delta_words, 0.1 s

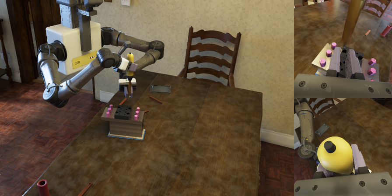R -54 642 1398, 67 47 57, 64 0 -76, 35. L -67 821 1417, 17 25 -95, -98 -1 -18, 15. Base. Camera 1046, 2 51 86, 100 -4 0

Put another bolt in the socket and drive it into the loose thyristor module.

R down 17 close 16 L left 6 up 2 away 29 tipaway 6 tipleft 1
